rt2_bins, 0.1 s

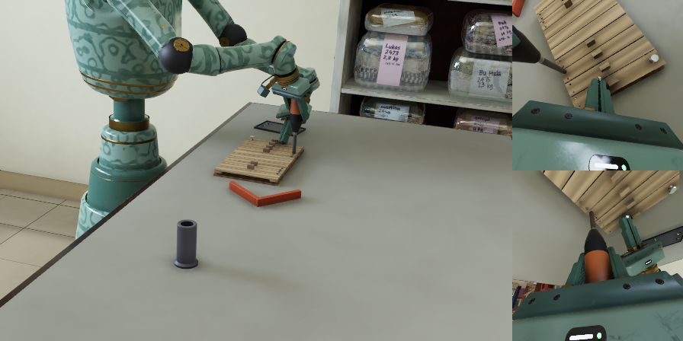R 548 -38 138, 24 40 -89, -87 49 -1, 37. L 496 23 35, -13 -64 -76, -71 59 -38, 2. Base. Camera 902 -1881 643, -23 91 -34, 96 27 6

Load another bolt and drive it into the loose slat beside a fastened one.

0 128 128 130 128 128 128 255 128 128 128 128 128 128 255 128 128 128
